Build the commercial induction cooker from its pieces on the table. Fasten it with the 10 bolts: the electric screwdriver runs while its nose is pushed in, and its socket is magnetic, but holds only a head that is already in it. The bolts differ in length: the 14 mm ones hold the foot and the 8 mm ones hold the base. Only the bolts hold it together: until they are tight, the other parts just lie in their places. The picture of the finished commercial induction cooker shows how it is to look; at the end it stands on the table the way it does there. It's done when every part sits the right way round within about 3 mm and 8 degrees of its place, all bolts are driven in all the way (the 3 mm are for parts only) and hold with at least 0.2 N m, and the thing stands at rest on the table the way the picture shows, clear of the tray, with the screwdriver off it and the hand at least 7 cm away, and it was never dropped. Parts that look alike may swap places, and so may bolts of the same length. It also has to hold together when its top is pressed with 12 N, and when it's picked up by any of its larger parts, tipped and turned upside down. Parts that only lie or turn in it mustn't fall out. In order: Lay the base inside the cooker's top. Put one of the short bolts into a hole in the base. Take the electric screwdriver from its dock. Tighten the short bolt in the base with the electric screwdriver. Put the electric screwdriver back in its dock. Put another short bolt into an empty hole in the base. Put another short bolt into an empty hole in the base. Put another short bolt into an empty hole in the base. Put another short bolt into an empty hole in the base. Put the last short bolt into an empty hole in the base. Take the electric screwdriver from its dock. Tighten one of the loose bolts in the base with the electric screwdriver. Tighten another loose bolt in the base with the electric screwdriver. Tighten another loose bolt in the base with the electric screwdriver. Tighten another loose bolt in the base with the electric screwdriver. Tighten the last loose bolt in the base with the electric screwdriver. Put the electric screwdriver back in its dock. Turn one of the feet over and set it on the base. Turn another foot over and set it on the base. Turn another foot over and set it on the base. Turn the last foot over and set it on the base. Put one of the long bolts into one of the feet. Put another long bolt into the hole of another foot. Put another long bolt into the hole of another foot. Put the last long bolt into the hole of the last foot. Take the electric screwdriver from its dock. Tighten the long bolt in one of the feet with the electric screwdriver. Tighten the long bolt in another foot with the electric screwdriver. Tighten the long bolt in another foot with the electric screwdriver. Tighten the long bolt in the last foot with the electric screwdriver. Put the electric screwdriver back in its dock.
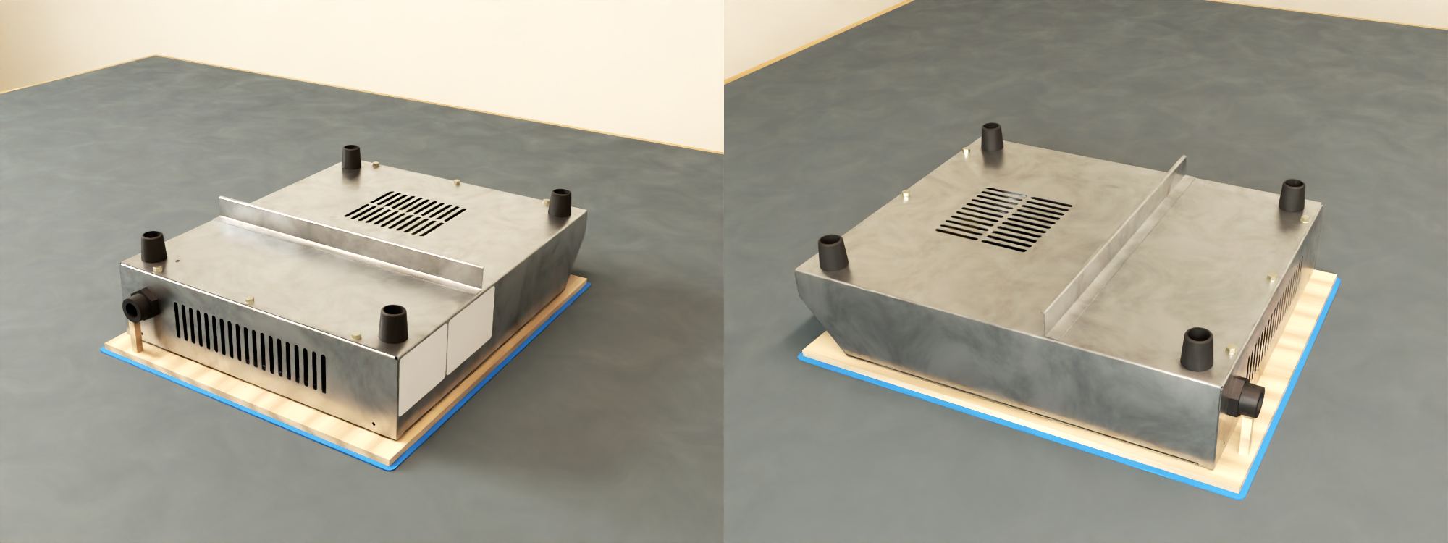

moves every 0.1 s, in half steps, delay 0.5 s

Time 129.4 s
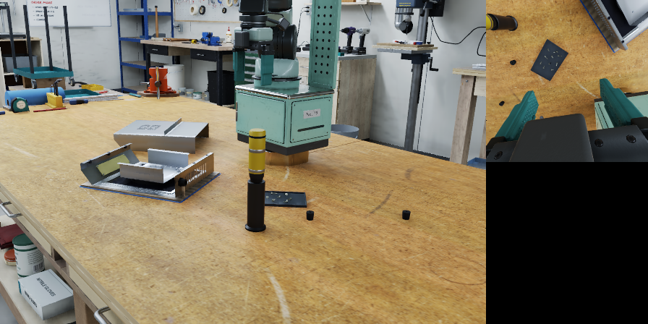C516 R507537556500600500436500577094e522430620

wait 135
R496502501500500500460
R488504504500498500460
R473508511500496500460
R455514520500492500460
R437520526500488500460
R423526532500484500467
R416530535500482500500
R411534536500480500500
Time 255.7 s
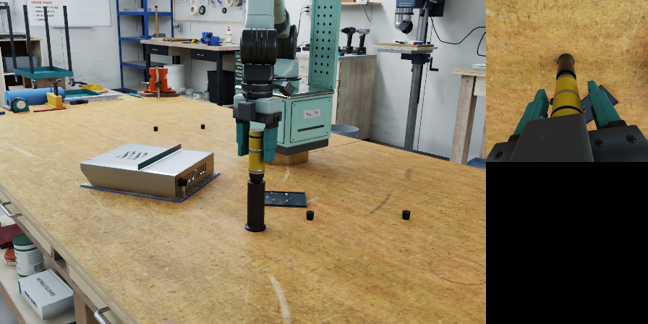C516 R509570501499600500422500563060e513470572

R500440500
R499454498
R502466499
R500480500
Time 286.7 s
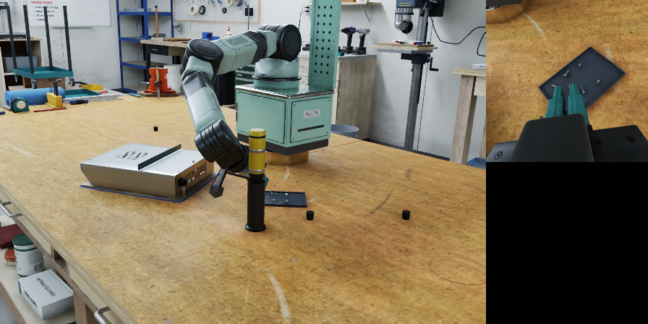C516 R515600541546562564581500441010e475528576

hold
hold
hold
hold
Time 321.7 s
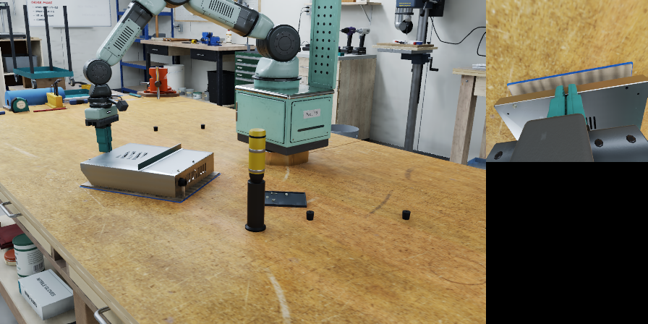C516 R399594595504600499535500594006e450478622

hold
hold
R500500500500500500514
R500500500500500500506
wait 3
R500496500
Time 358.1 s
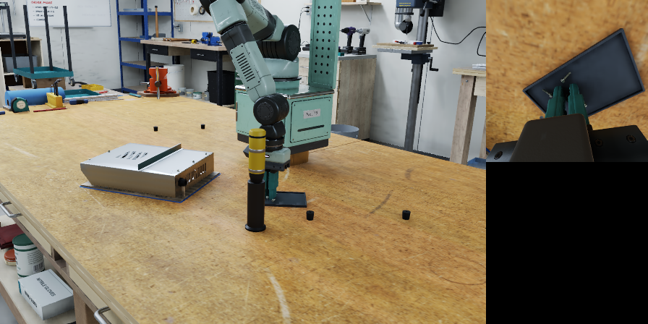C516 R519611548500600500590500456010e487482575

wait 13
R500494500
R500486500
R500472500500502500500
R500462500500508500500
R506460501502524499500
R513464500502542499500
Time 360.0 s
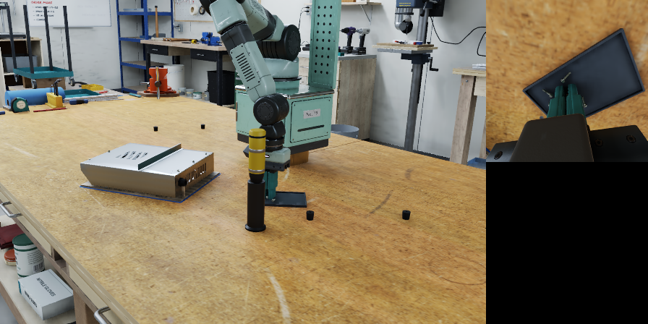C516 R519610548500600500590500456006e487482575

R516476500500550500500
R516486500500552500500
R514494502500552500500
R516498500500552500500
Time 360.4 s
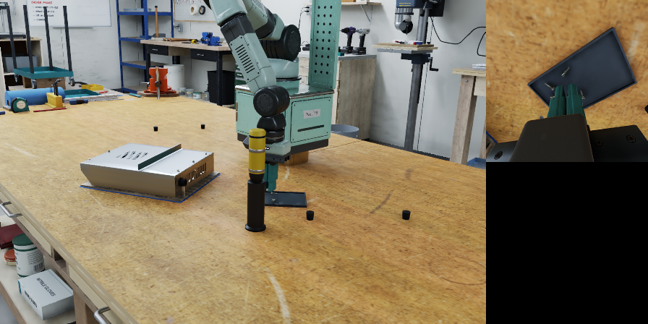C516 R519604548500600500588500452006e486478577

R516502500500552500500
R517506502500552500500
R514512502500550500500
R511518501500544500500
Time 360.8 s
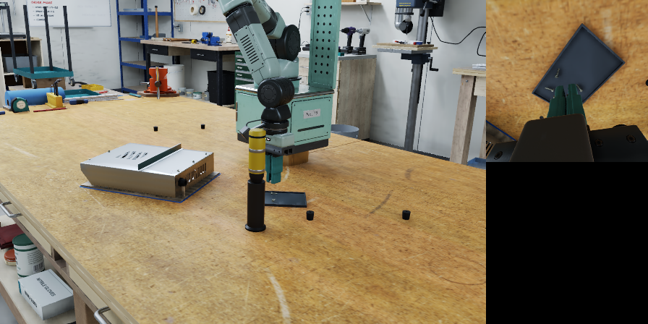C516 R522600548500600500565500424006e490473578

R508524501500536500500
R507526502500528500500
R506524501500516500500
R503520500
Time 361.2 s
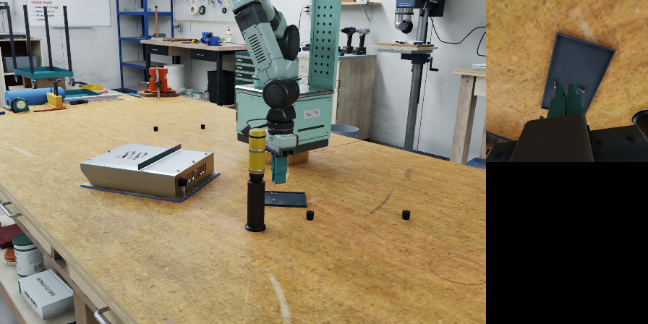C516 R526601548500600500529500404006e498471576

R501514502500502500500
hold
R500500500
hold
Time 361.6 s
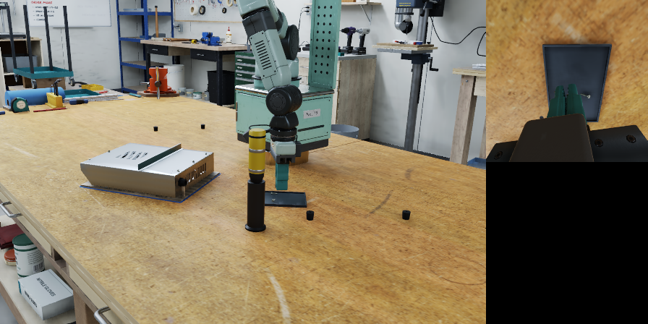C516 R527605548500600500509500400006e502473573

hold
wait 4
R500502500
R500506500
R502510499
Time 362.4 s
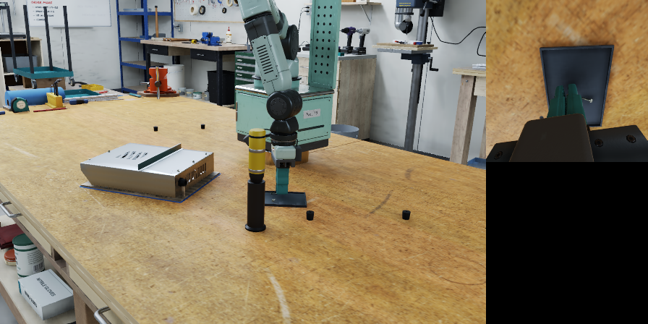C516 R528608548500600500508500400006e504474571

R503510500
R501508502
R501506502
R500504500
R502504499
hold
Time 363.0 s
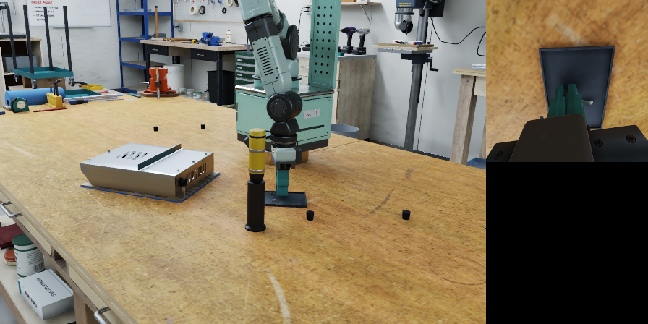C516 R528609548500600500508500400006e504475571

R500502500
R499502498
hold
R500500500
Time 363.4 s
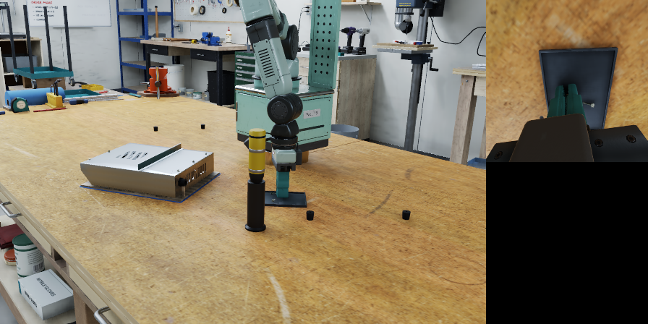C516 R528610549500600500508500400006e505476570

hold
hold
hold
hold
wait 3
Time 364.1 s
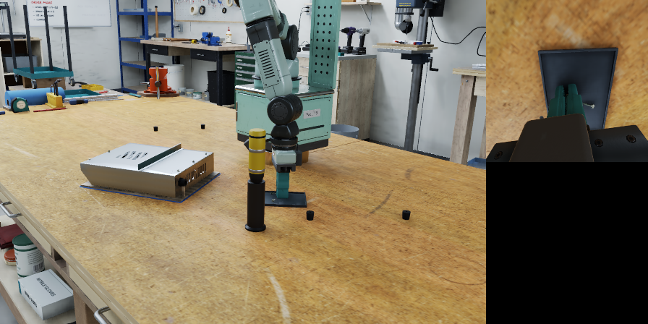C516 R528611548500600500508500400006e505477570

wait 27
R500500500500500500514
R500500500500500500504
hold
hold
R500498500
R500492500
R500482500
R500470500500500497500
R501466502502500486500
R500468503504500469500
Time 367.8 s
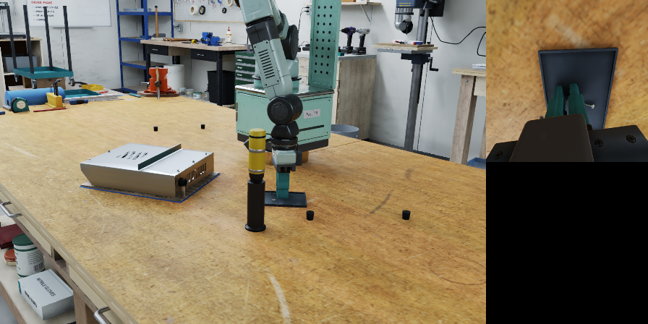C516 R528611548500600500508500400010e505476570

R498478501504500456500
R496484498505500451500
R499492498503500449500
R499496498503500449500
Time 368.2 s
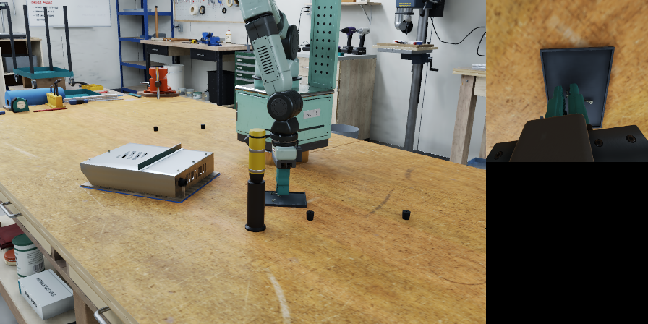C516 R528607548501600500508500400010e503474572

R500498500503500449500
R500500500503500452500
R500502500502500458500
R500506500501500466500
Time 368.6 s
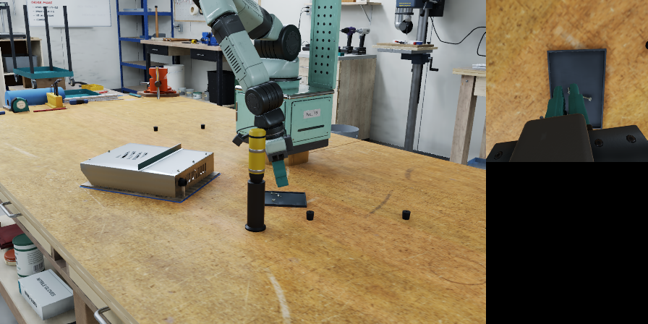C516 R528602549527596503508501400010e476481583

R500508500502500473500
R500510500500500484500
R500510500501500492500
hold
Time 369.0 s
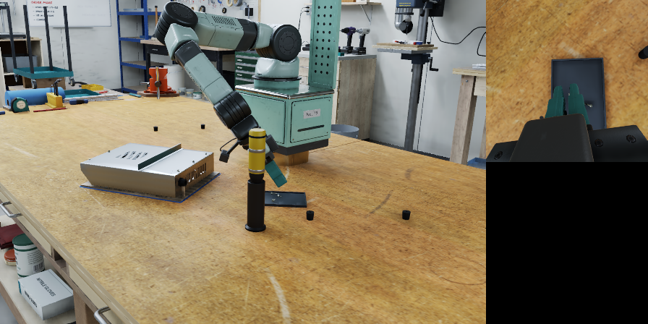C516 R528601548559580505508500400010e453506598

hold
hold
hold
hold
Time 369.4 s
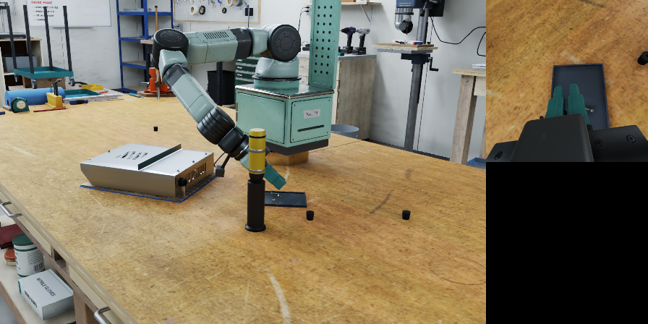C516 R528602548574567506508500400010e448522605

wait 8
R500504500
R500512500
R500518500
R500520500
R500518500
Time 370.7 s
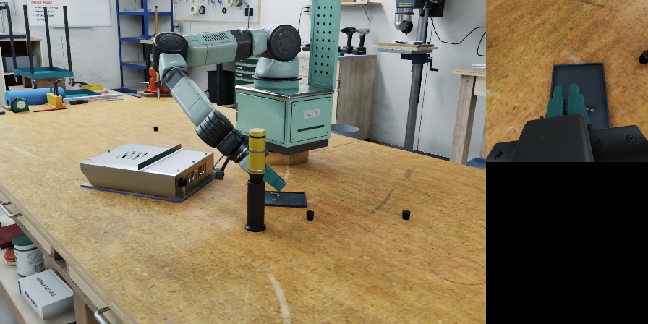C516 R528603548575566506508500400010e448523606

R500512500
R500508500
hold
hold
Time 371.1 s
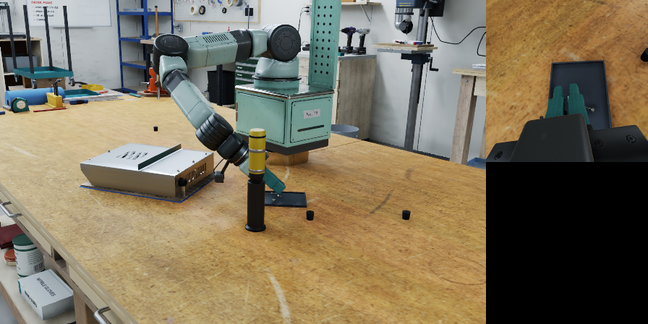C516 R528606548575566506508500400010e448525605

hold
hold
hold
hold
